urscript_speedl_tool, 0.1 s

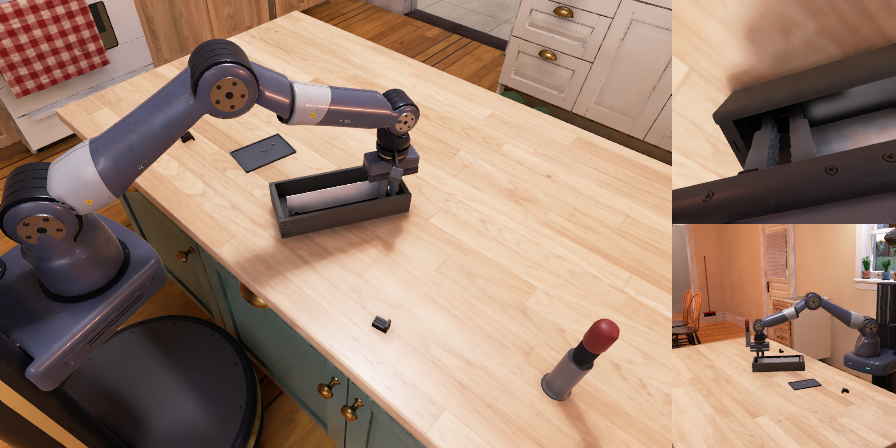R 120 713 742, 0 100 0, -96 0 -28, 13. Base. Camera 748, 0 74 68, 100 0 0

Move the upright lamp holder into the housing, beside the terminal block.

speedl(in_tool([0.001, 0.008, 0.009, 0.00, 0.00, 0.00]), a=5)
rq_move(233)
set_base([0.000, 0.000, 0.00])
